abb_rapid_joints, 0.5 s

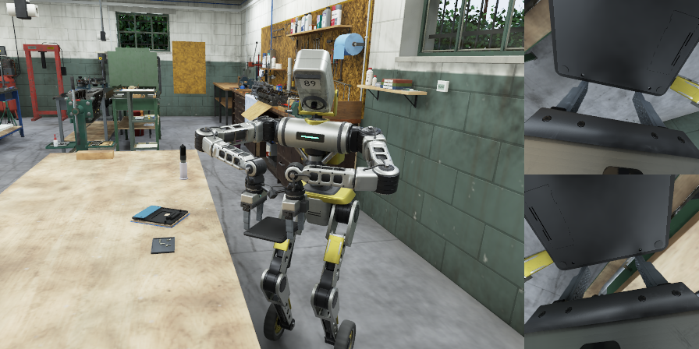R joints 87 31 -100 106 85 -82 -13, 400 -94 829, -1 -4 -100, 100 -2 -1, 80. L joints 76 26 -86 103 76 -95 -14, 402 74 833, -1 7 -100, -100 1 1, 80. Torso joints 355. Base. Camera 1581 541 1395, -86 -44 -28, -46 89 2
T_ROB_R: MoveAbsJ [87.0,30.6,-100.0,106.1,84.5,-81.8,-12.9], vmax, fine, tool0;
T_ROB_R: g_MoveTo 80.1;
T_ROB_L: MoveAbsJ [75.6,26.2,-85.8,103.3,76.4,-94.9,-14.3], vmax, fine, tool0;
T_ROB_L: g_MoveTo 80.2;
Set_torso [354.8];
Set_base [0.0,0.0,0.0];

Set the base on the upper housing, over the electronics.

T_ROB_R: MoveAbsJ [86.6,30.5,-99.0,106.7,84.7,-79.8,-11.9], vmax, fine, tool0;
T_ROB_R: g_MoveTo 79.9;
T_ROB_L: MoveAbsJ [75.2,25.3,-84.8,103.0,77.0,-93.0,-14.1], vmax, fine, tool0;
T_ROB_L: g_MoveTo 79.9;
Set_base [14.2,-1.3,-3.8];
